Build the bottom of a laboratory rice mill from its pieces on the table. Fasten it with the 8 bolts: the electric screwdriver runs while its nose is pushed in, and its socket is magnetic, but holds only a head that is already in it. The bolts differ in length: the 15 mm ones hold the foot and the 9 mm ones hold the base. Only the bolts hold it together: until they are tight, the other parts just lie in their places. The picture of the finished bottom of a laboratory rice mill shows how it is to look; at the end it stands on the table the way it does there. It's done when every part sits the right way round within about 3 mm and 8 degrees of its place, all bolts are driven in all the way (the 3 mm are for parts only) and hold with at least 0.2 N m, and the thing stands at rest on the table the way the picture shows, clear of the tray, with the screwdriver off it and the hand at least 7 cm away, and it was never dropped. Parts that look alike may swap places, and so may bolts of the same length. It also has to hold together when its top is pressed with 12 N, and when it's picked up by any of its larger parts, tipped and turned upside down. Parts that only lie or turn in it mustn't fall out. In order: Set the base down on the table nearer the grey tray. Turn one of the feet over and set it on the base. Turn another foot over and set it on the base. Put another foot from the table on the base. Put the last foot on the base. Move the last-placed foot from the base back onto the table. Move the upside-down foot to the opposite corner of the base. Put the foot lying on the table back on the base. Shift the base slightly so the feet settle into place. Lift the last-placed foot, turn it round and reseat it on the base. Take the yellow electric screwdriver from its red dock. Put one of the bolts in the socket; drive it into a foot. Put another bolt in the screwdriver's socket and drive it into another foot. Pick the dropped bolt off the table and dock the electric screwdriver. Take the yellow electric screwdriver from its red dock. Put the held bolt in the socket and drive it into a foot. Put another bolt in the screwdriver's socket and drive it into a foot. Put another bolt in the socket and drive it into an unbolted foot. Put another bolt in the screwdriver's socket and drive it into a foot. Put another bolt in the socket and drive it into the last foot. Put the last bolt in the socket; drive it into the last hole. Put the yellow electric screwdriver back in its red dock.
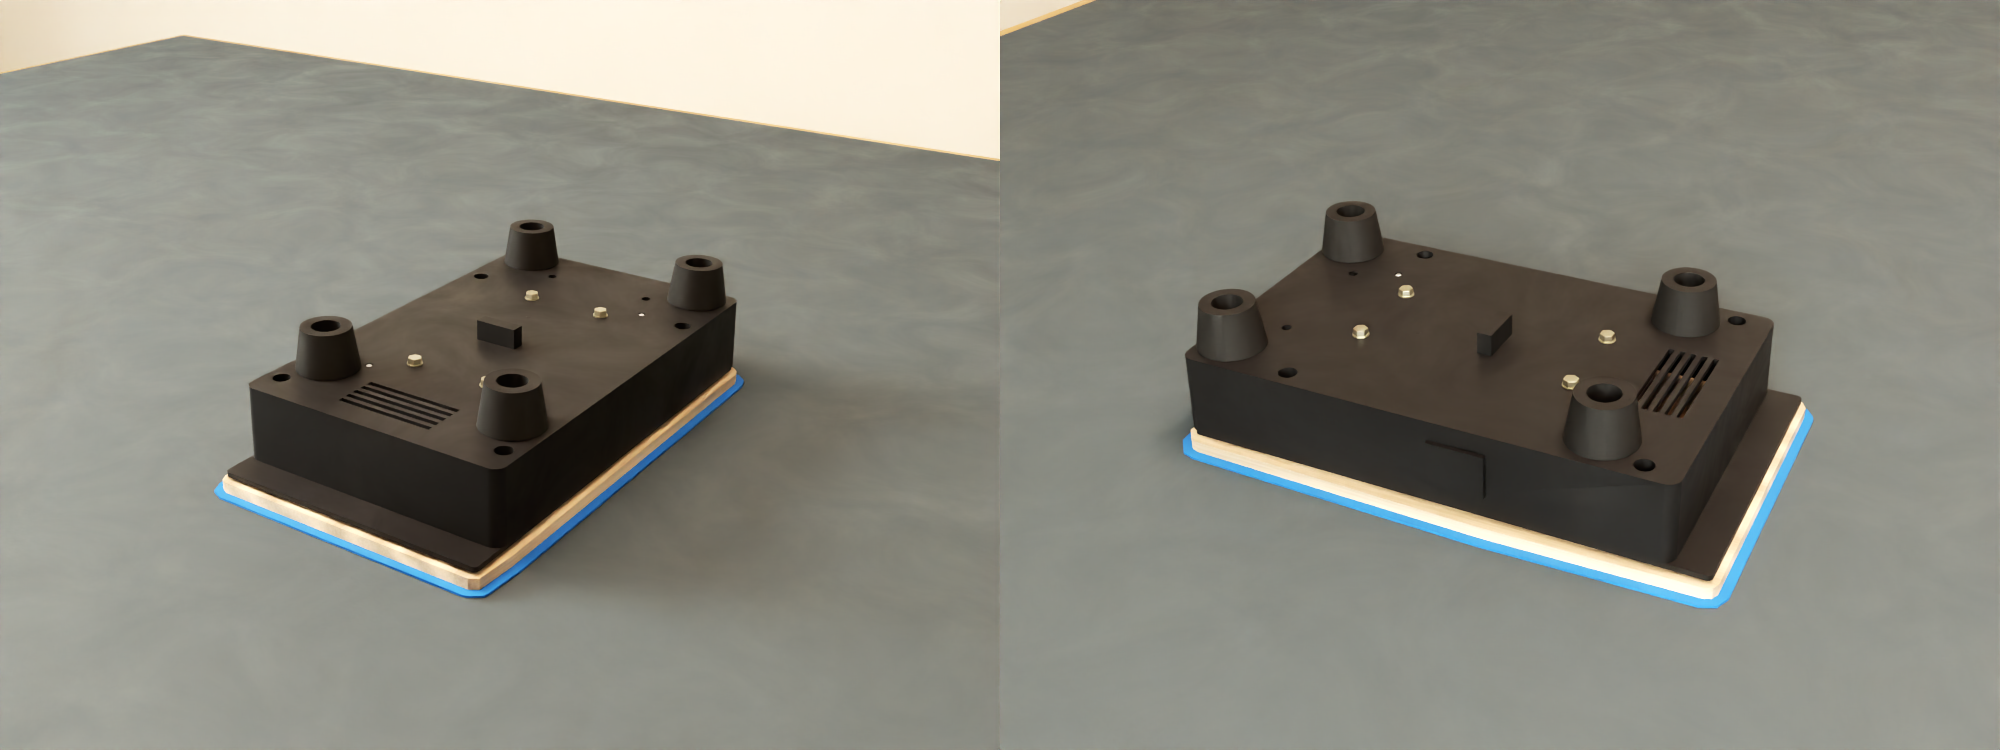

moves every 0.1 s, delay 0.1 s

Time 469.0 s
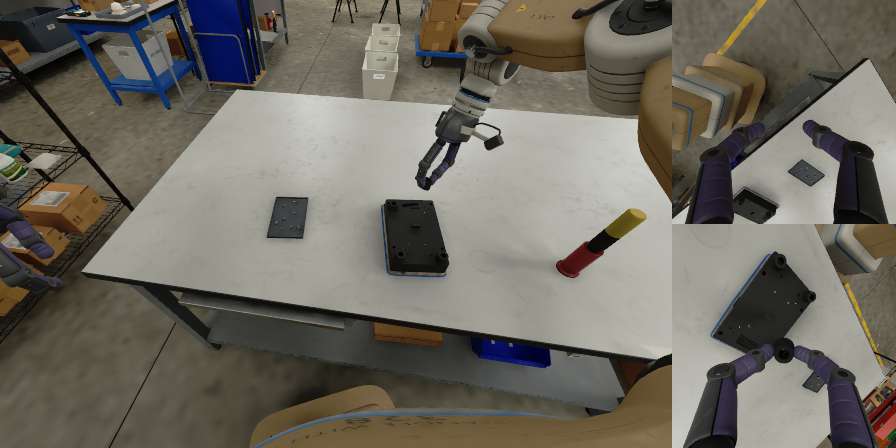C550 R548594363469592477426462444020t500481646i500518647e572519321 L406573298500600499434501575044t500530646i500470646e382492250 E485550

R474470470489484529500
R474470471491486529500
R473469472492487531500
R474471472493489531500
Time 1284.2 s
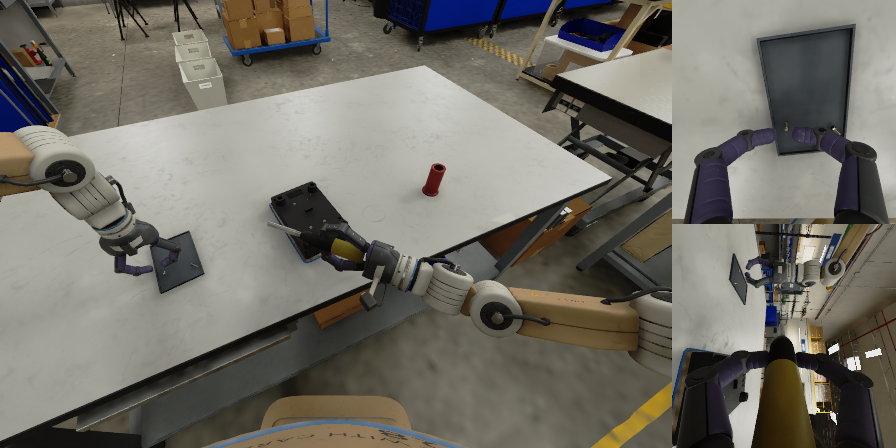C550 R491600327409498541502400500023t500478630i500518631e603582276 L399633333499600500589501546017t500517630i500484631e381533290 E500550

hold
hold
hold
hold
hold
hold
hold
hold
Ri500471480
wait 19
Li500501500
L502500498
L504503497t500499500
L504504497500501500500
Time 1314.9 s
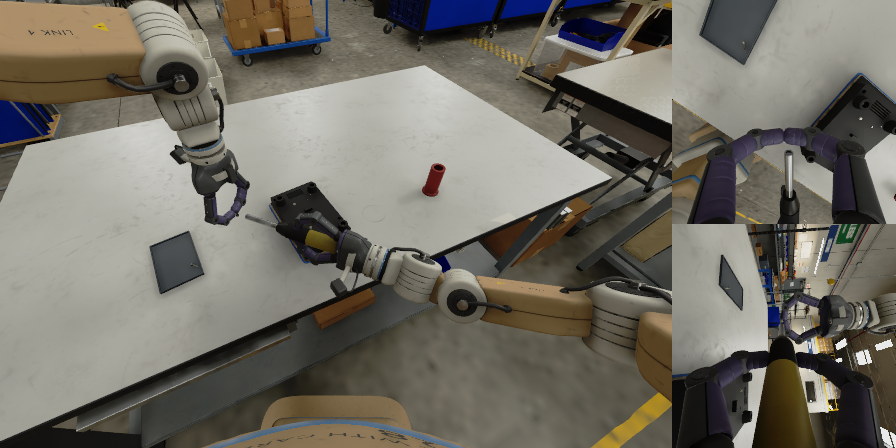C550 R479600332409499541506401511023t500478630i500518631e593584281 L447601344499600499536502593000t500507629i500493629e416515303 E500550

R500498500488500503500
R500497499489501503500
R499497498491500502500
R499498499494500502500
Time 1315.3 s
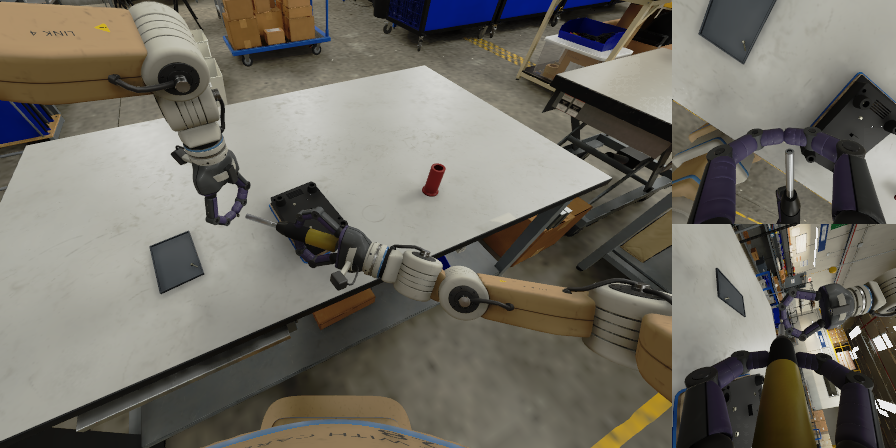C550 R479600332409501542512405529023t500478630i500518631e593584280 L448601344499600499536502593000t500507629i500493629e417516303 E500550

R500498500496500501500
hold
hold
hold
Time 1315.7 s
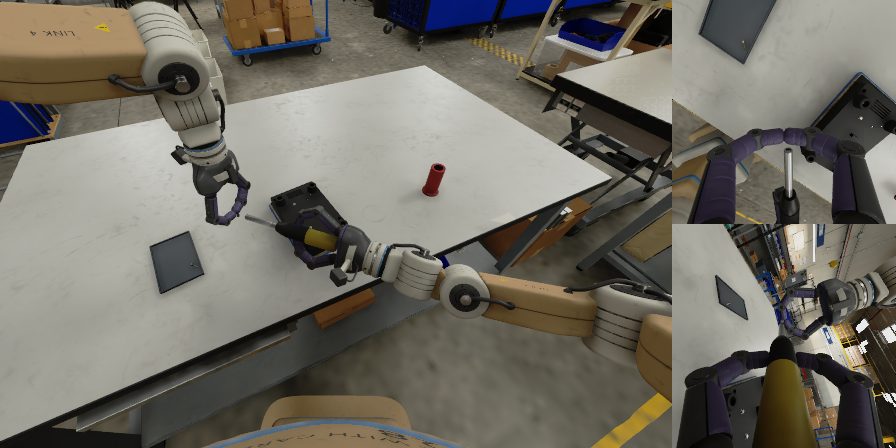C550 R479599332409503541513408536023t500478630i500518631e593584280 L448601344499600499536502593000t500507629i500493629e417516303 E500550

hold
hold
hold
hold
hold
hold
hold
hold
hold
hold
hold
hold
hold
Lt500492496
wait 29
Li500518483
hold
hold
hold
hold
hold
hold
hold
hold
hold
hold
hold
hold
hold
hold
hold
hold
hold
hold
hold
hold
hold
hold
hold
hold
hold
hold
hold
L501499498
L503499498
L505499498499501501500
L506499498498500501500
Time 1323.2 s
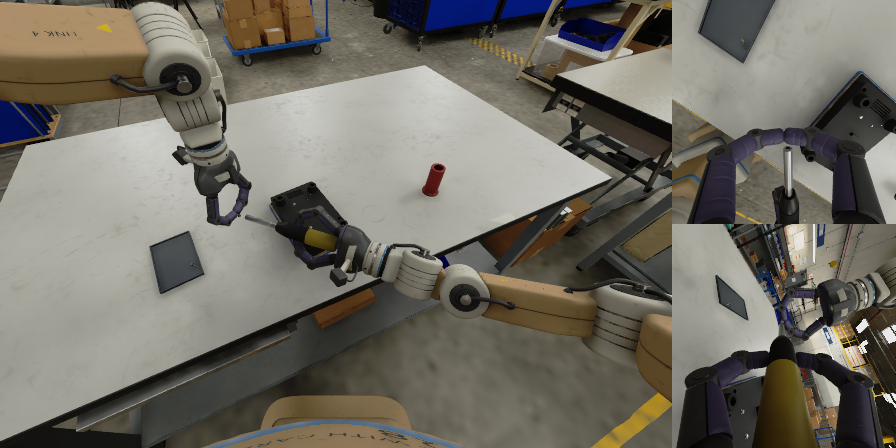C550 R479599332409503541513408536023t500478630i500518631e593584280 L449602344499600498536502593000t500507629i500493629e417516303 E500550

R501498499 L506500498498500501500
L506500498498500501500
Ri500471480 L504499498e511499501
L503499497
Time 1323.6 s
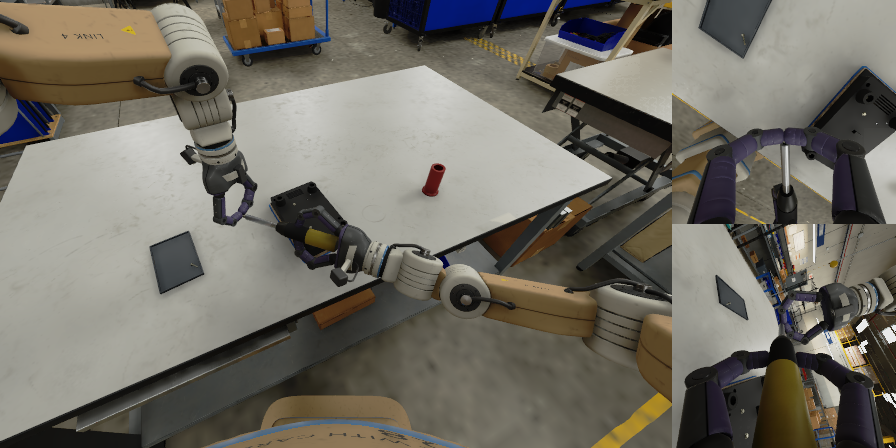C550 R479599332409503541513408536023t500478630i500518631e593584280 L451602343498600495536505593000t500507629i500493629e422516304 E500550

hold
L501499497e505497499
L502499498
L502498498
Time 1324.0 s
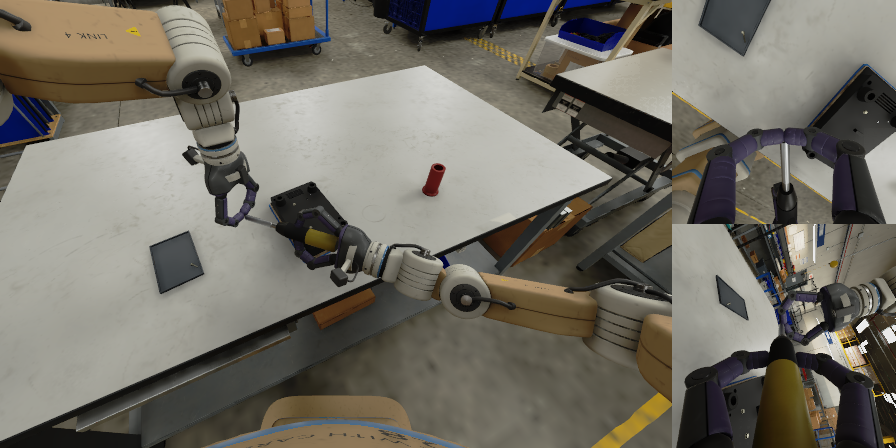C550 R479599332409503541513408536023t500478630i500518631e593584280 L452602343498600495537505593000t500507629i500493629e423514303 E500550

hold
hold
hold
hold
hold
hold
hold
hold
hold
hold
hold
hold
hold
hold
hold
Li500519483
hold
hold
hold
hold
hold
Lt500492497
hold
hold
hold
Li500519482
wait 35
Lt500493497
hold
hold
hold
hold
hold
Lt500494497i500517485
Lt500497499i500508494
Lt500501500i500499500
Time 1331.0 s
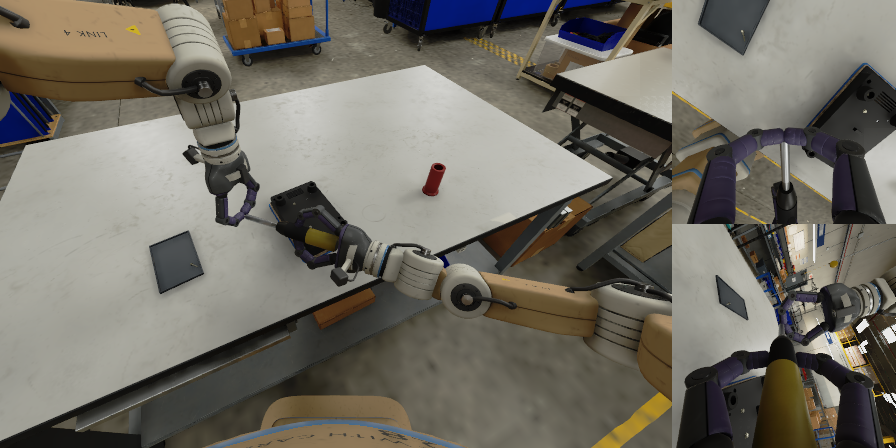C550 R479599332409503541513408536023t500478630i500518631e593584280 L452602343498600495536505593000t500507629i500493630e423514303 E500550

Lt500503500i500497500
L500499498
hold
Lt500503500i500496500
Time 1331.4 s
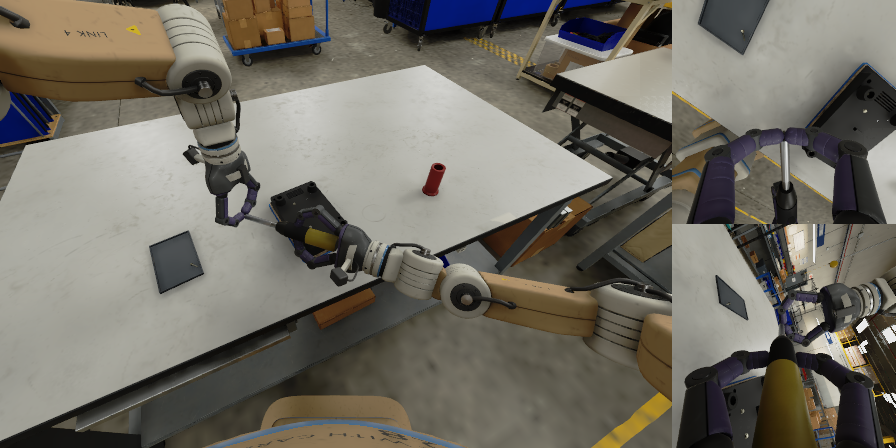C550 R479599332409503541513408536023t500478630i500518631e593584280 L452602343498600495537505593002t500509629i500491630e423514303 E500550

Lt500504501i500496501
hold
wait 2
L499498499
L497497500
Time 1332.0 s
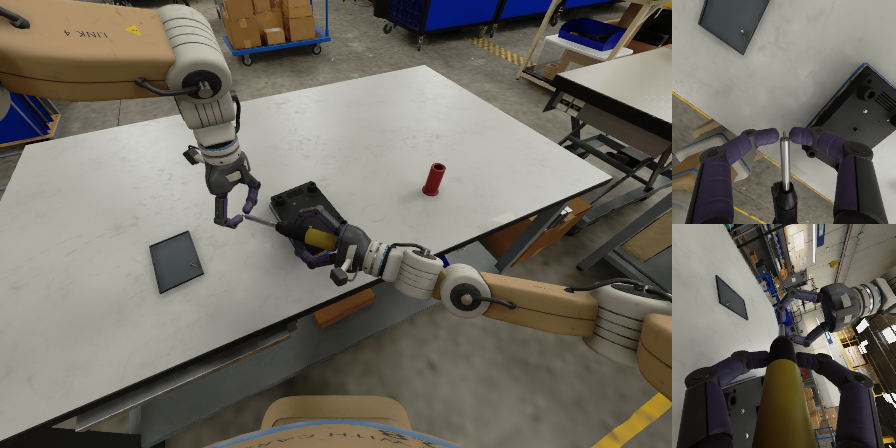C550 R479599332409503541513408536023t500478630i500518631e593584280 L452602343498600495536505593010t500513630i500487630e423514303 E500550

L493495502
R501498498e500496501 L488494504t500501500i500499500
R505497498 L483493505500499500500
R511496500499499498500 L479493506500496500500t500501500i500498500
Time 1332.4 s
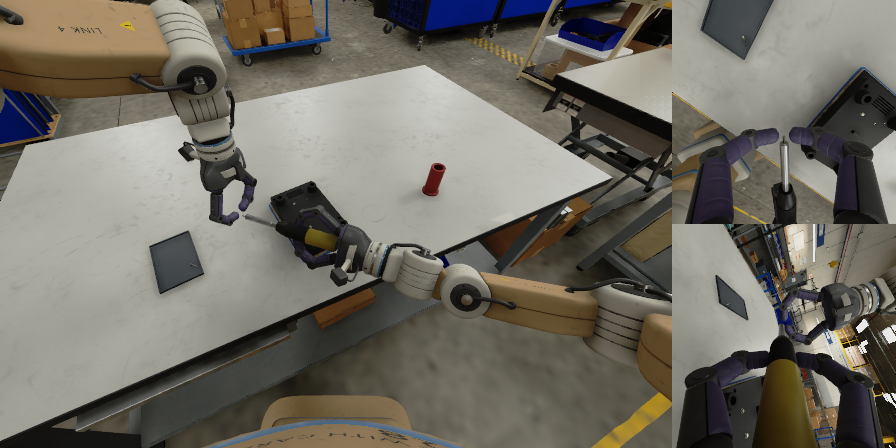C550 R479599332409503541513408536023t500478630i500518631e593584280 L449601344498600495537505593010t500514630i500487631e422513303 E500550

R519495502499497495500 L478494504500489500500t500501500i500499500
R525491505499496492500 L481496501500481500500t500502500i500499500
R533489509498494489500 L484500498501472500500t500501500i500499500
R539489511498493486500 L488503495501465500500t500501500e487505499
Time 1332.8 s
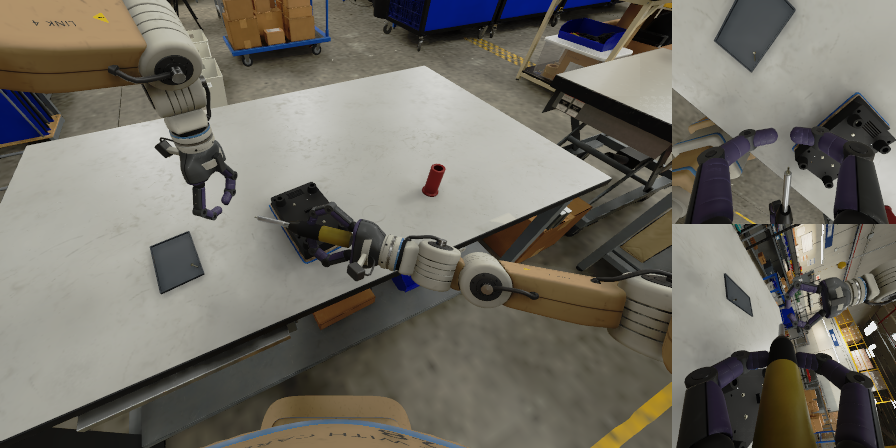C550 R487598333408510538506407537023t500478630i500518631e601578281 L441599347499600495521505598013t500515630i500486631e418513302 E500550

R542488514498492484500e526454511 L489505494501462500500t500501500i500499500
R541487514498491484500 L489504493500462500500i500498500
R540487515498491483500 L489504493500462500500t500501500i500499500e489503498
R539488515498491483500 L489505494500461501500
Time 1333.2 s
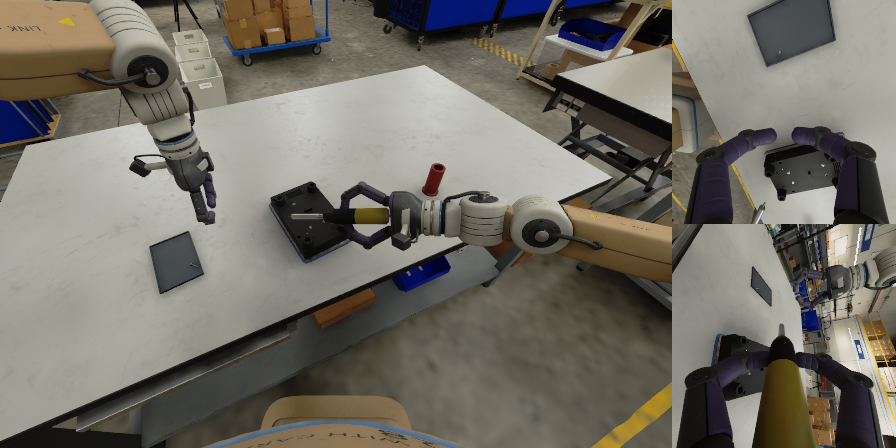C550 R504594338409530527482410539023t500478630i500518631e612560285 L436601345501600496467504594015t500516630i500484631e410516301 E500550

R540488515499491482500 L489505495501461501500
R539488514499491481500 L489505495501462500500e489504498
R540488514500491480500 L489505494500461500500
R540490513500490480500 L489505493500461500500
